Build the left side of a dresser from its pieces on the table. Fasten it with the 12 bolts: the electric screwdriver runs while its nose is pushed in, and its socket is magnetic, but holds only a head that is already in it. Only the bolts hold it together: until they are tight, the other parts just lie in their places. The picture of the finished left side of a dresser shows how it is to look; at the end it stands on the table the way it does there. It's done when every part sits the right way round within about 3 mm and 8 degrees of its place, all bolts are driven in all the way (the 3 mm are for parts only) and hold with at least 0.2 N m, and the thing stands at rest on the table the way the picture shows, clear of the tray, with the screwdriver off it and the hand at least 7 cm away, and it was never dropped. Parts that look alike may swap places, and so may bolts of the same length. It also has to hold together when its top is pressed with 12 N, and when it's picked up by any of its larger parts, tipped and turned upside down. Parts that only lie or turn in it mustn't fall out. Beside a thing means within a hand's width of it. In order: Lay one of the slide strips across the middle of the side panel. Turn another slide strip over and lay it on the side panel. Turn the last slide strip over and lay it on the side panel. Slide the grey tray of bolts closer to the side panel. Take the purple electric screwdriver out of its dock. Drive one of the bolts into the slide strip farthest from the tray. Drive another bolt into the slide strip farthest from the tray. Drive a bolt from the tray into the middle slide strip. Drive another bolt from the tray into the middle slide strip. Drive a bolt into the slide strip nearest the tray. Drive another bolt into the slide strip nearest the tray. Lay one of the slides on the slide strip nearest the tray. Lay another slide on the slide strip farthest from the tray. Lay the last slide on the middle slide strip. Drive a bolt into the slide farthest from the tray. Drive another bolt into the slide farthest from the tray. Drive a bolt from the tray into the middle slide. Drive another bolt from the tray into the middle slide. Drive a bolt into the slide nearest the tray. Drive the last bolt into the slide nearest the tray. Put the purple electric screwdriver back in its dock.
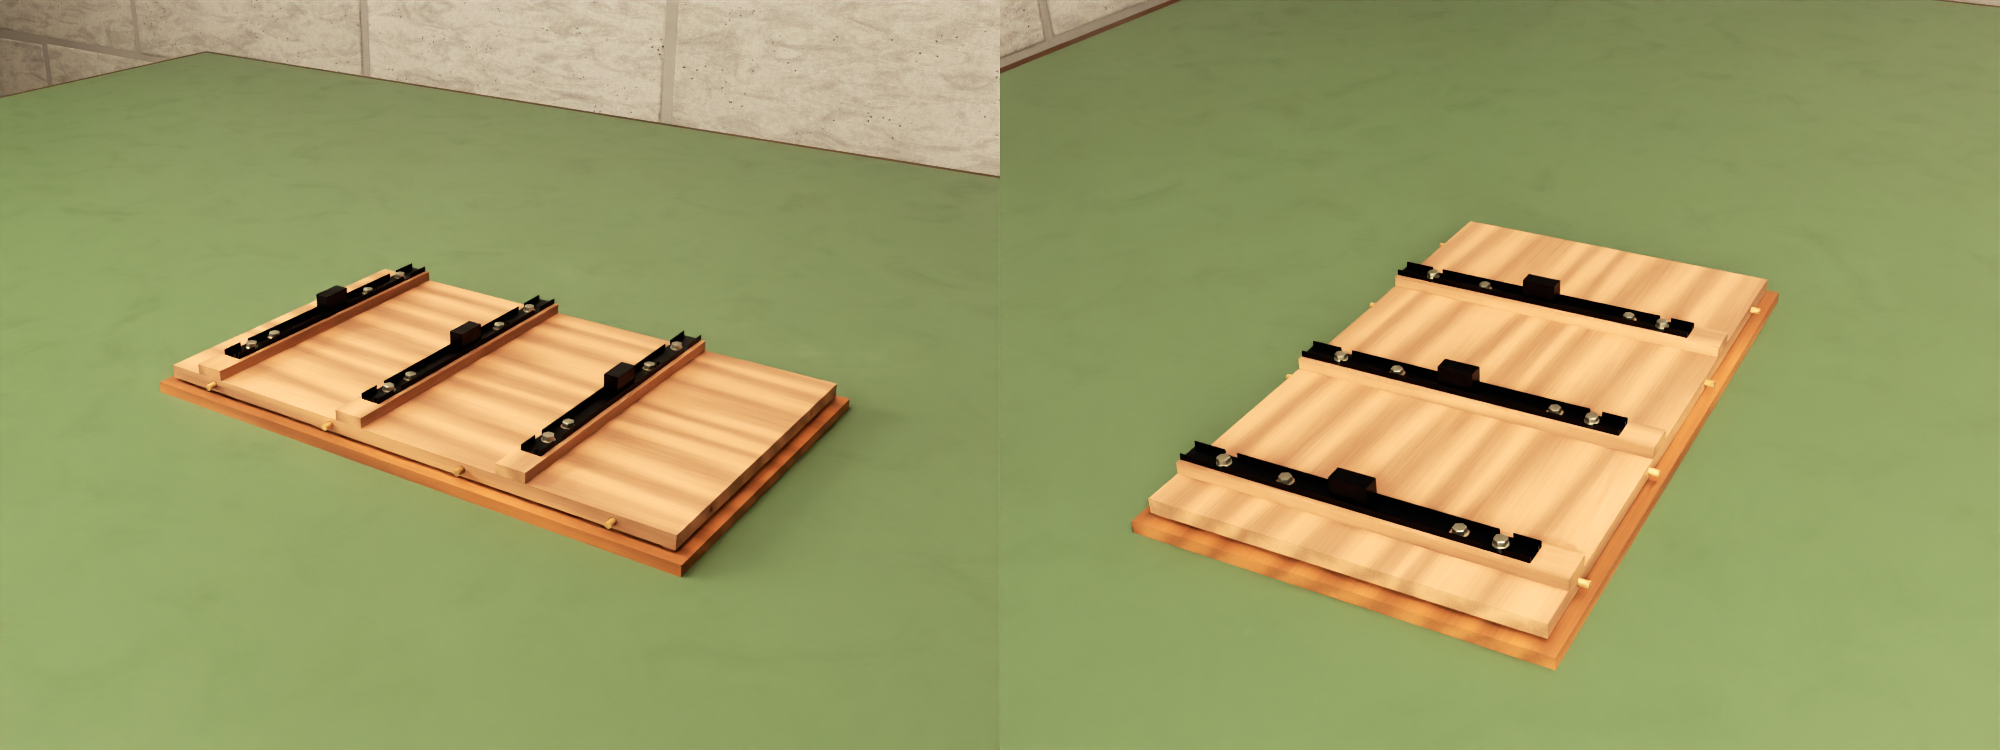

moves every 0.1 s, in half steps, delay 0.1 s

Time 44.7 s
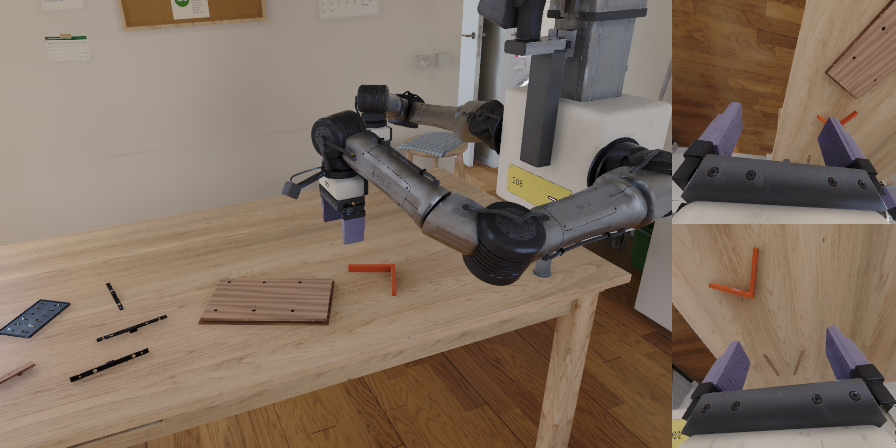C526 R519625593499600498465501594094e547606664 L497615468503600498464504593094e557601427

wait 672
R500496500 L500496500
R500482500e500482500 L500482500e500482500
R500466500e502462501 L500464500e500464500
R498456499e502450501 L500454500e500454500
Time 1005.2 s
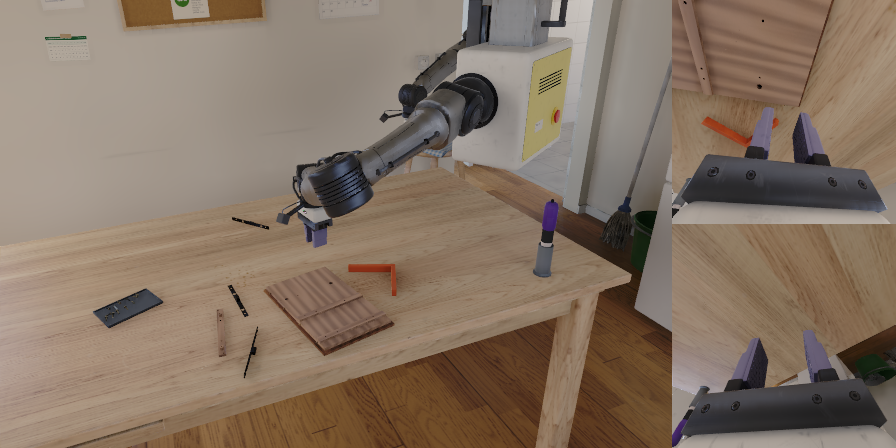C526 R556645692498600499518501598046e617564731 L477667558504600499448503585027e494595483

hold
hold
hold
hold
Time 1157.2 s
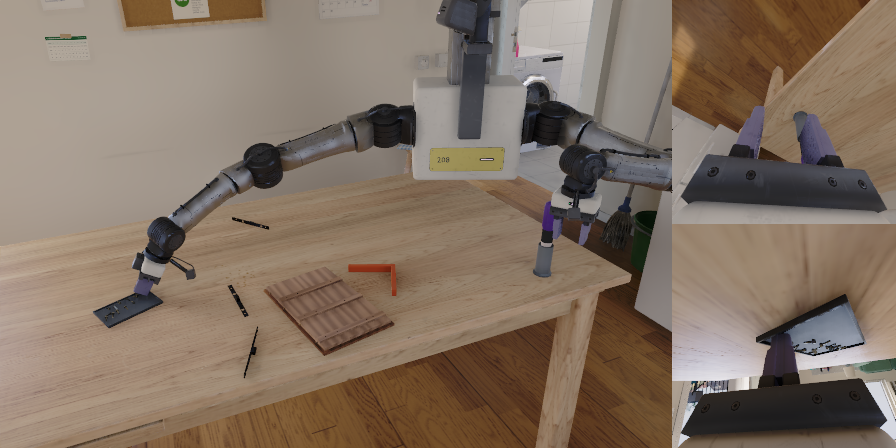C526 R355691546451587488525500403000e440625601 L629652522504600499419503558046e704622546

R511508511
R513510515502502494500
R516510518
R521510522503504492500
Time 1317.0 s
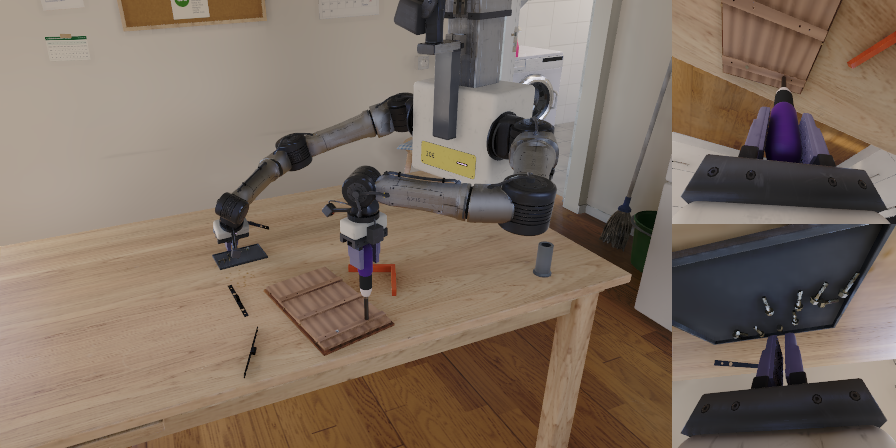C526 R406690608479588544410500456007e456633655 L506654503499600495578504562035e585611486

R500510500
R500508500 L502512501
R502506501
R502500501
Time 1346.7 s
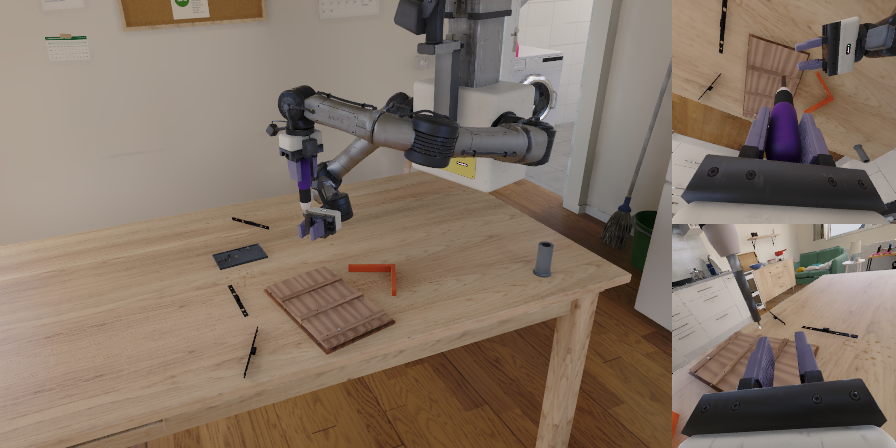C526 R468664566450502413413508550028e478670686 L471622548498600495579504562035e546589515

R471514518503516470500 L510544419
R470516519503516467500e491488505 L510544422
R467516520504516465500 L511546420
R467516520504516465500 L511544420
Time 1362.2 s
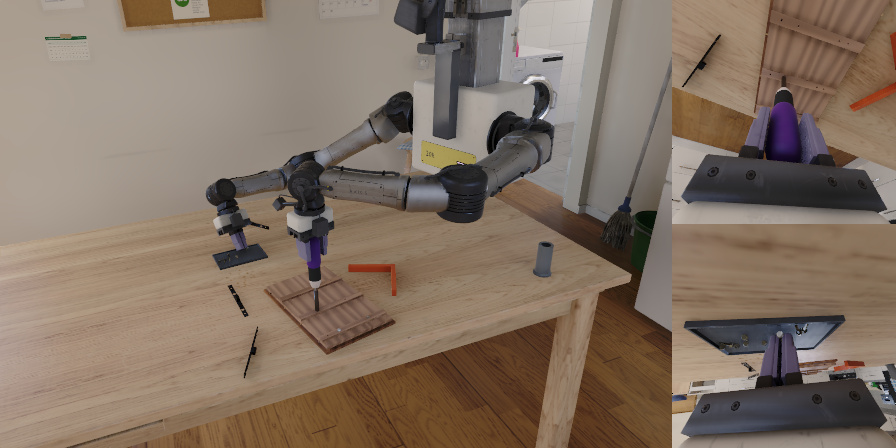C526 R417689599530587461579501562002e464654672 L476654514499600495579504562035e557610502

R499468502
R500482500
hold
hold
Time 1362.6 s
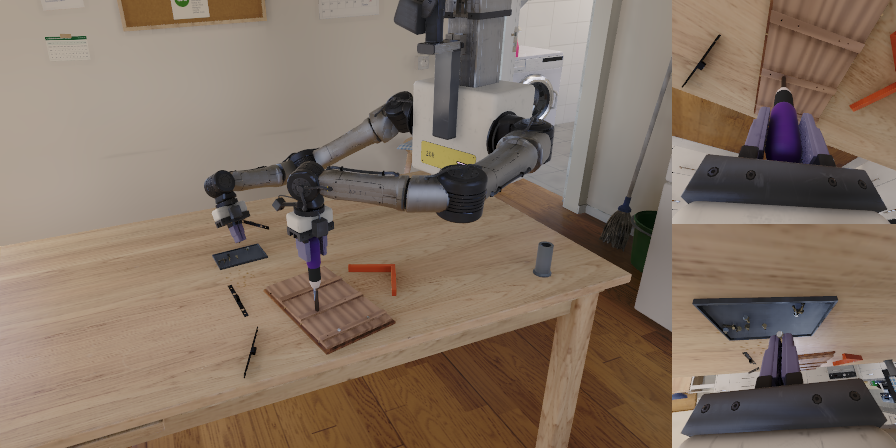C526 R417683600530587461579500562002e463652672 L476654514499600496579503562035e557610502

hold
hold
hold
hold
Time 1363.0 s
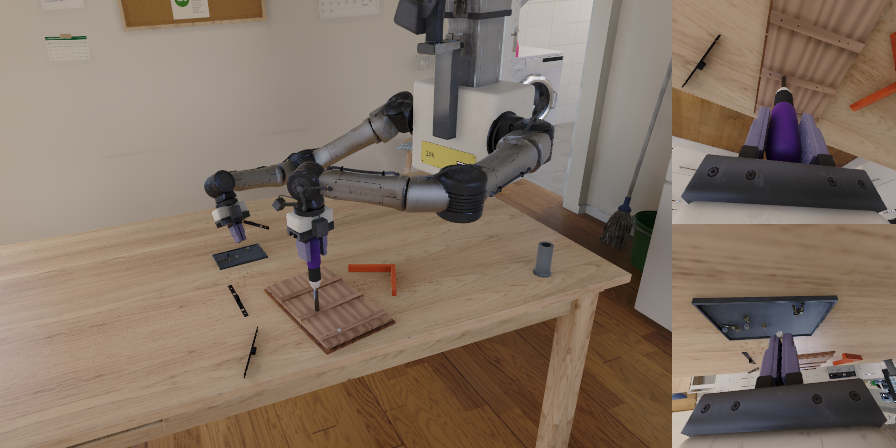C526 R417683599530587461578500562002e463652672 L476654514499600496579503562035e557610502

hold
hold
hold
hold
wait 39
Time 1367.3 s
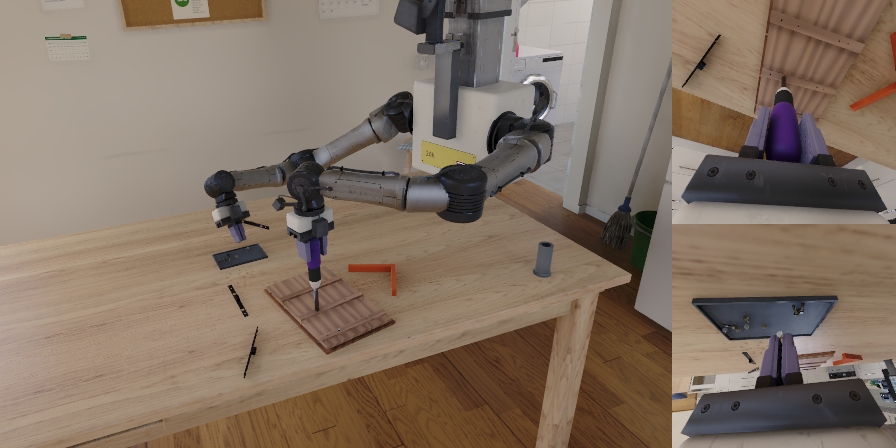C526 R417683599530587461578500562002e463652672 L476654514499600496579504562035e557610502

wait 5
R502498501 L502506501
R502494501502498501500 L500504503
R503492500501496506500 L500502500
R505488496501494511500 L500500500
R512488494502490517500 L502498501
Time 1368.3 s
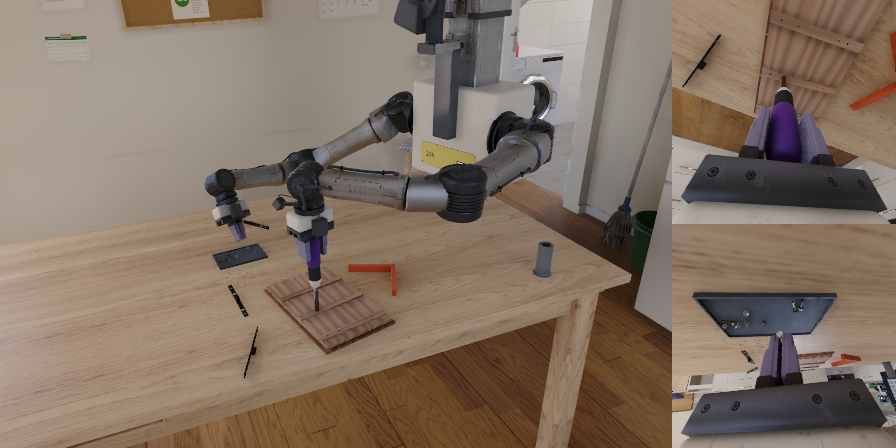C526 R417682599527589463577503564002e463652673 L476653514499600496579503562035e557610502

R517490491502484524500 L503498502499500502500
R519494489502482530500 L505500506495500504500
R517498488503482532500 L507500513491500505500
R517498485503482532500 L511502519487500507500
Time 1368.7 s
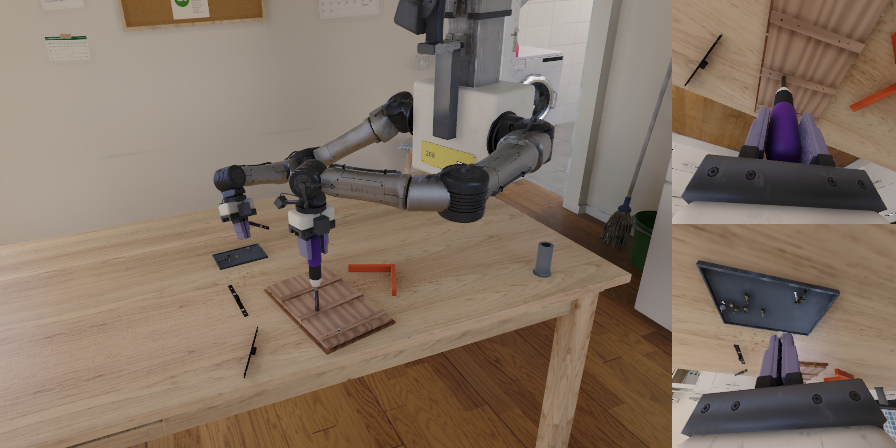C526 R421680597512594467566517573002e464653676 L477653515496600491578508562035e558610501

R519494485503482532500 L517502524483500512500
R520492488503482532500 L521504529481500515500
R519492489503480532500 L521506532479500514500
R519492489503480532500 L517508531480500512500
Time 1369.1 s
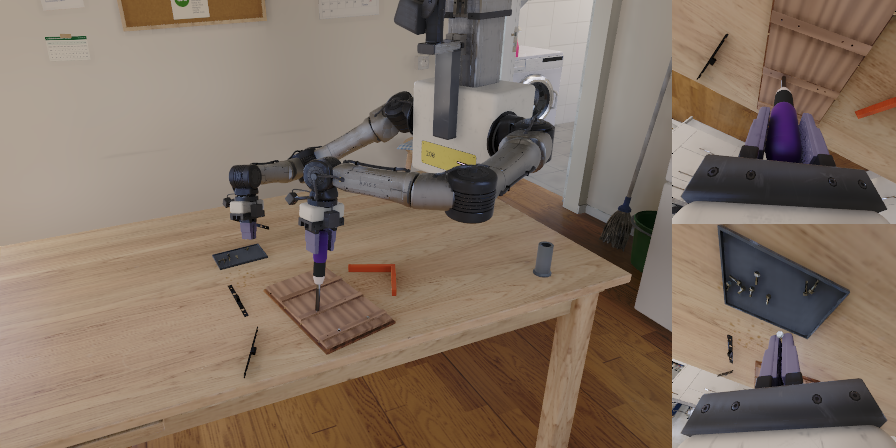C526 R426679594493595469549530582002e465653680 L481654521486596476576526559035e562609498

R518492486503482532500 L515506527483500509500
R518492486504482534500 L514504521488500509500
R518492484504482534500 L509500515494500505500
R518492484503482532500 L502492507
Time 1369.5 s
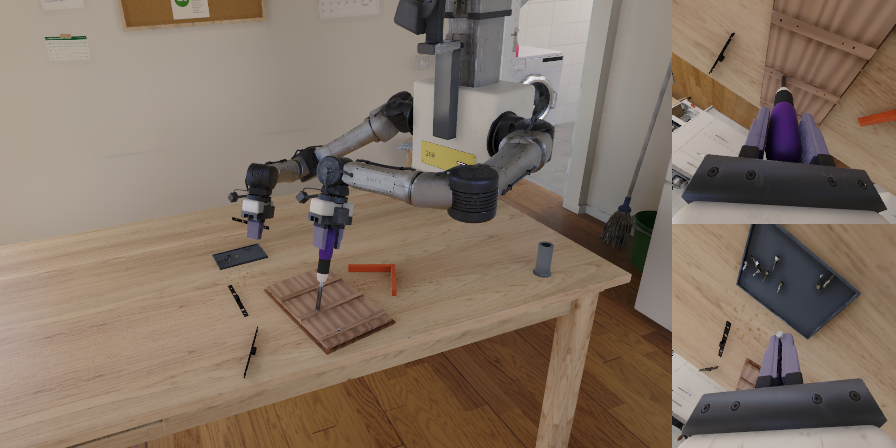C526 R430678592474592470529537588002e465653682 L484654525480592467574537556035e562609498

R518494484503482532500 L500480503499500502500
R518494486503480532500 L500472503
R519492485503480532500 L502468501
R521490483503482532500 L502468501
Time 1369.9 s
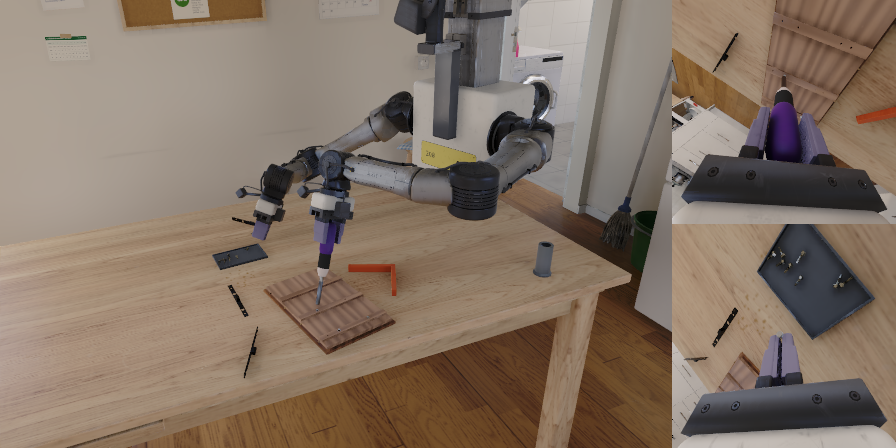C526 R434677589457584466506540591002e466654683 L484650526479592466574537556035e562607498

R521490483503482532500e499498502 L500474500
R521492483503482532500 L500484500e500484500
R518490484504482534500
R518490484504482534500 L498496499
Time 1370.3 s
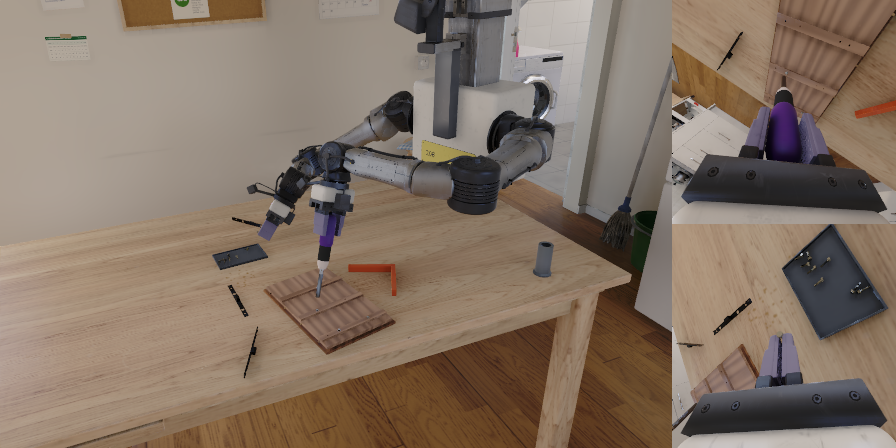C526 R438675585442572462484536592002e466653684 L484646526479592466574537556035e562604498

R519490485503480532500
R521488486503480532500
R521488486503482532500
R522488484503482532500 L500498500
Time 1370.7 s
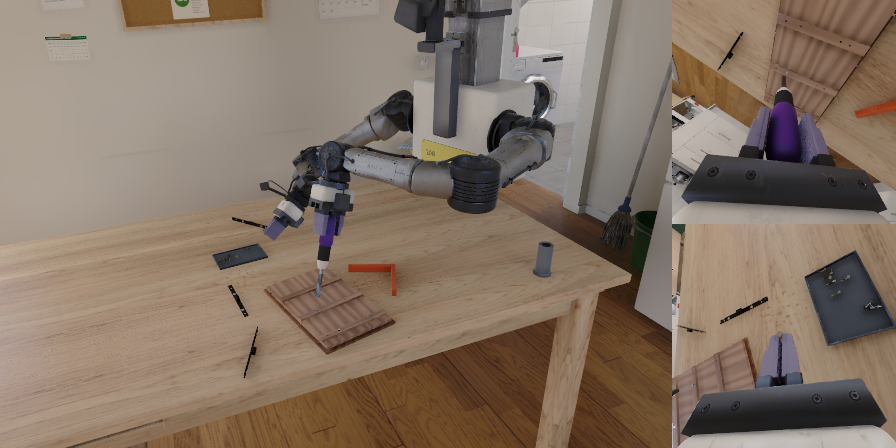C526 R443673582432558454463528589002e467655684 L484646526479592466574537556035e562604498

R522488484503482532500
R522488484504482534500
R522488484504480534500
R522490482503480532500
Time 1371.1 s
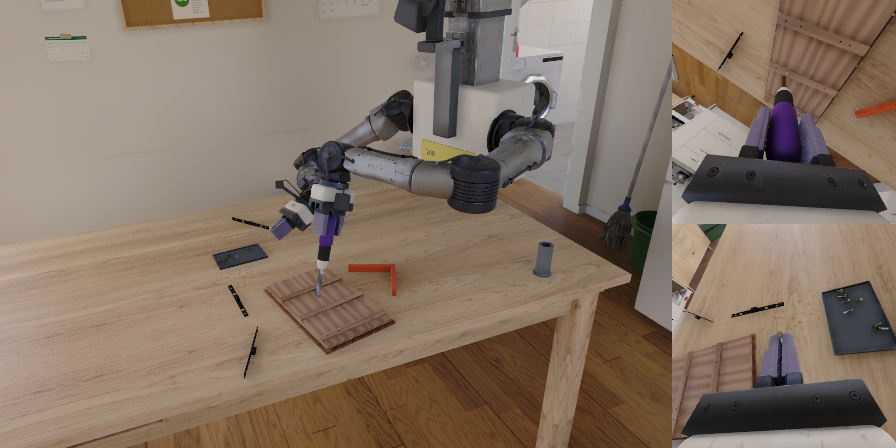C526 R447671579427541445446514583002e468656684 L484646526479592466574537556035e562604498

R522490484503482532500
R524490483503482532500e497502500
R524488483503482532500
R521486483503480532500
